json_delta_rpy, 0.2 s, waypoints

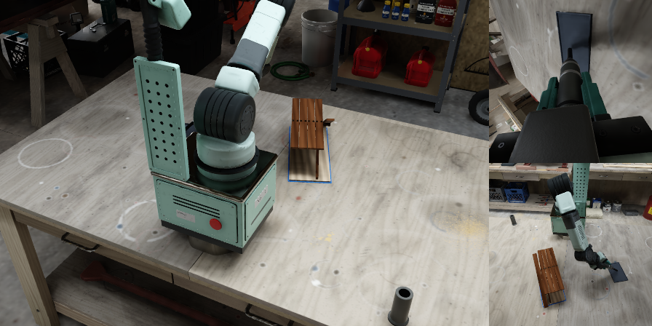R 415 259 122, -30 64 -71, 30 -64 -71, 31. Camera -927 -554 1003, 72 37 -58, 45 -89 -1

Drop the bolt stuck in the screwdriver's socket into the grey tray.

{"arm": {"position": {"x": 1.1, "y": -1.0, "z": -0.3}, "rotation": {"roll": 0.1, "pitch": 0.1, "yaw": 0.0}, "grip": 0.00}}
